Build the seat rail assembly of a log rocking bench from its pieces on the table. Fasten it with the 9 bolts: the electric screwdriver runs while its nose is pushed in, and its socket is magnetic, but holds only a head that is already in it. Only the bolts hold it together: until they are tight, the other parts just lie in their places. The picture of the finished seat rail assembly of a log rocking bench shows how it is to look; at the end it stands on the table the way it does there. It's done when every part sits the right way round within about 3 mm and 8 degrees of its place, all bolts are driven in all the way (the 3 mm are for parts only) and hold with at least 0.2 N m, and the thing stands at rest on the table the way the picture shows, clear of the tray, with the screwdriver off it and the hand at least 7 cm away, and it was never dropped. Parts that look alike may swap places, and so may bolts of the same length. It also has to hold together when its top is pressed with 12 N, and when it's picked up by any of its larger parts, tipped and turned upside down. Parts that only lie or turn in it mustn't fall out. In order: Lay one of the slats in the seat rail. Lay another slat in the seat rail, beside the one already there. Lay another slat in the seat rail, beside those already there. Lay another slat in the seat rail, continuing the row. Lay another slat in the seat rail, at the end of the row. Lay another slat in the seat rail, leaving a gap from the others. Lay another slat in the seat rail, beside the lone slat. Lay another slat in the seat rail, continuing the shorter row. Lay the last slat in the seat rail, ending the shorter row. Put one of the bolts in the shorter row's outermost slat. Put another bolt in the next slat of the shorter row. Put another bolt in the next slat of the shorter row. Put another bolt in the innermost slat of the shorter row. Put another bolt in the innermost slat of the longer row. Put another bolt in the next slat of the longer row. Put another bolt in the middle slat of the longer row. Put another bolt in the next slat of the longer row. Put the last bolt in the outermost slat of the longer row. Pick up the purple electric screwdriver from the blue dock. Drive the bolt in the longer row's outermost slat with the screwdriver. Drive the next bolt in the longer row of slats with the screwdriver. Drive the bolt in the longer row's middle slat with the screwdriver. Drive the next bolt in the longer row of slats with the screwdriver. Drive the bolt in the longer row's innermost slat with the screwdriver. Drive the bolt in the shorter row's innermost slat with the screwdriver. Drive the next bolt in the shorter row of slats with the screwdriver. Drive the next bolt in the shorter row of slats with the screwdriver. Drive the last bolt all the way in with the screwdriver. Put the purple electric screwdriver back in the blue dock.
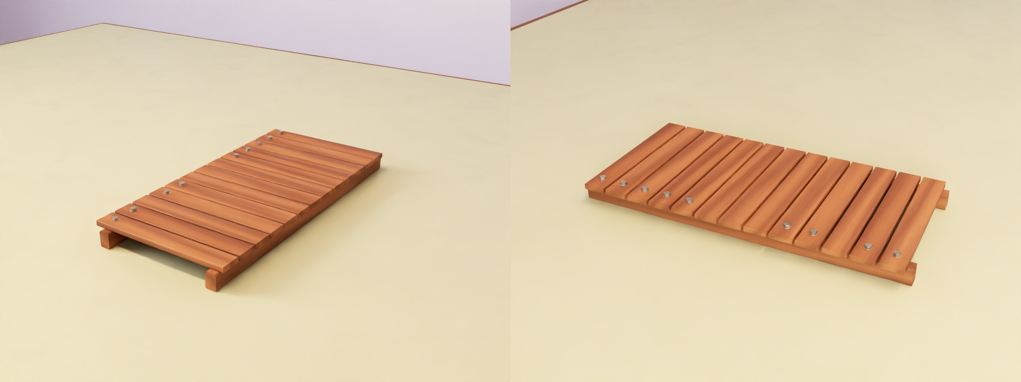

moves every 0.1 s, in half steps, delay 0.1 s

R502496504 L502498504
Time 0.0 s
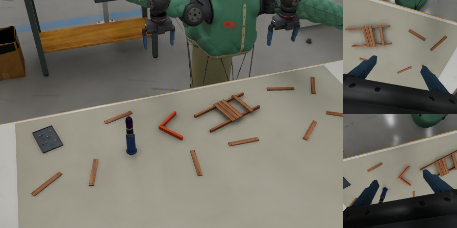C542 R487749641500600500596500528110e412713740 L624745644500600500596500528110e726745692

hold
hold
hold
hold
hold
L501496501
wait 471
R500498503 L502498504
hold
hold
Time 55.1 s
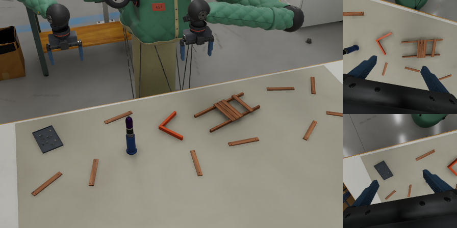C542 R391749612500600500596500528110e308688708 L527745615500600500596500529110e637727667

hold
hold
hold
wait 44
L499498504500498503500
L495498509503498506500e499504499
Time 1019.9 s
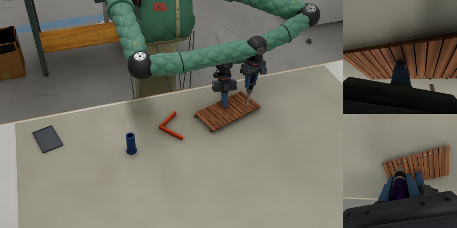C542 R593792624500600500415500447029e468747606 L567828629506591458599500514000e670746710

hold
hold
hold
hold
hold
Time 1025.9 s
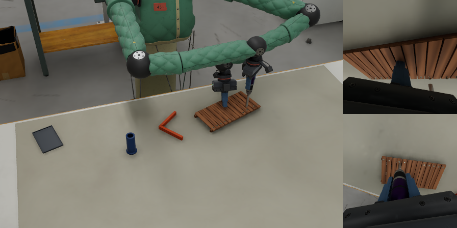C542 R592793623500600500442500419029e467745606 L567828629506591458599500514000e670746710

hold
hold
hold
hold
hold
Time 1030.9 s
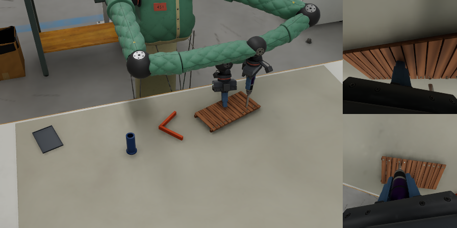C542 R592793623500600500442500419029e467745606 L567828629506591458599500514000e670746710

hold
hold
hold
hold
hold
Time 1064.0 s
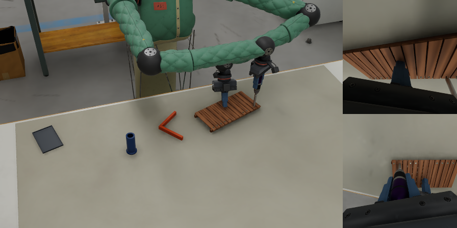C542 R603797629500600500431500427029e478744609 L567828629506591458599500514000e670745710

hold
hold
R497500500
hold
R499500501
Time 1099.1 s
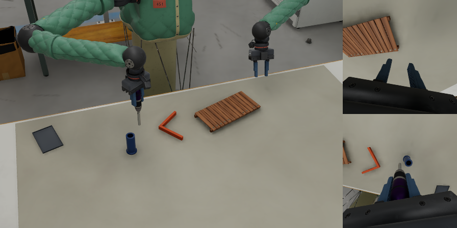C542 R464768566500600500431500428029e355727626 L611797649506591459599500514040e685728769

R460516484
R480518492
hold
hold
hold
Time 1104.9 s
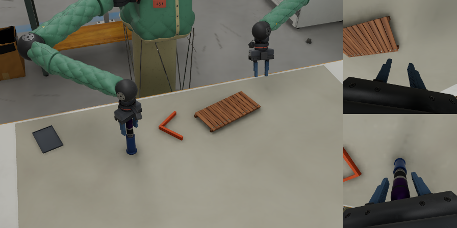C542 R457803563499600500431500428056e350740630 L611797649506591459599500514040e685728769

R499458501
R497438500e505478494
R497428500
R499424501
R497430503
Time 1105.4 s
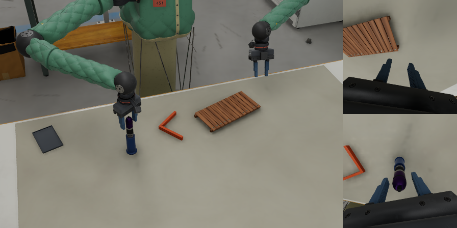C542 R456792562500600500431500428056e349736630 L611797649506591459599500514040e685727769

R497432503
R499446501
R499464501
R499484501
hold
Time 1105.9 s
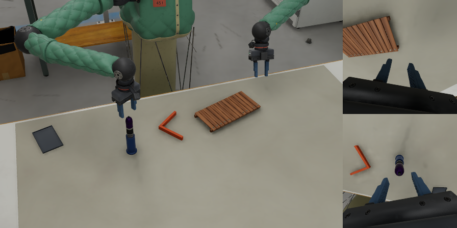C542 R456777563500600500431500428056e349731630 L611797649506591459599500514040e685727769

hold
hold
hold
hold
hold
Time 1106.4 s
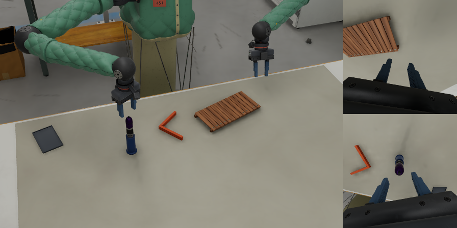C542 R456777563499600500431500428056e349731630 L611797649506591459599500514040e685727769

hold
hold
hold
hold
hold
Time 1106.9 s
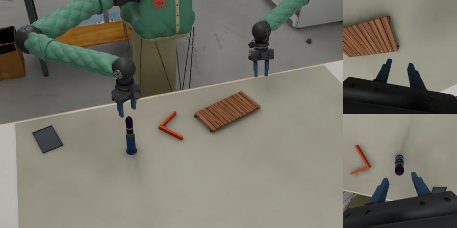C542 R456777563499600500431500428056e349731630 L611797649506591459599500514040e685727769

done
